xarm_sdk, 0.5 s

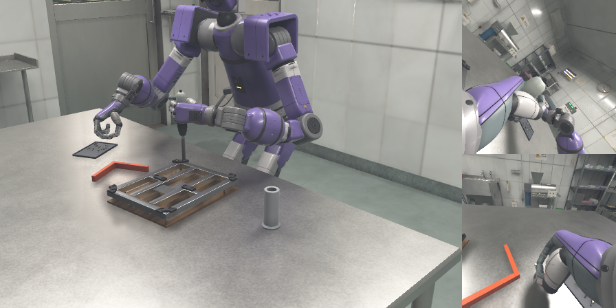R 543 -130 78, 21 43 -88, 92 -40 2, 0, tips 17 39 106, 19 52 108, 7 43 71, -10 40 63. L 416 67 223, -22 -98 4, -98 22 -4, 0, tips 35 -64 103, 20 -38 67, 5 -37 67, -9 -34 62. Base. Camera 1412 1287 636, -67 -65 -35, -69 72 -1
right.set_servo_cartesian([543.0, -130.2, 78.4, 178.4, -28.3, 67.3])
right.set_gripper_position(0)
right.move_thumb(17.4, 38.6, 106.0)
right.move_index(19.1, 51.6, 107.8)
right.move_middle(6.7, 43.3, 70.8)
right.move_ring(-9.7, 40.3, 62.8)
left.set_servo_cartesian([416.4, 67.3, 222.6, -44.3, -86.7, 121.8])
left.set_gripper_position(0)
left.move_thumb(35.2, -64.2, 102.7)
left.move_index(19.8, -38.2, 67.2)
left.move_middle(5.5, -37.3, 66.6)
left.move_ring(-9.4, -34.3, 61.7)
base.move(0.0, 0.0, 0.0)

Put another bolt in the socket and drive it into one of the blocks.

right.set_servo_cartesian([530.4, -42.8, 88.3, 183.6, -52.7, 92.9])
right.move_thumb(18.4, 39.6, 105.0)
right.move_index(19.1, 50.2, 107.0)
right.move_middle(6.6, 43.2, 71.4)
right.move_ring(-9.7, 40.3, 62.7)
left.set_servo_cartesian([417.8, 67.3, 218.7, -36.8, -86.3, 114.2])
left.move_thumb(34.6, -65.7, 101.9)
left.move_index(20.3, -47.1, 57.2)
left.move_middle(5.0, -47.2, 59.4)
left.move_ring(-10.4, -42.3, 51.7)
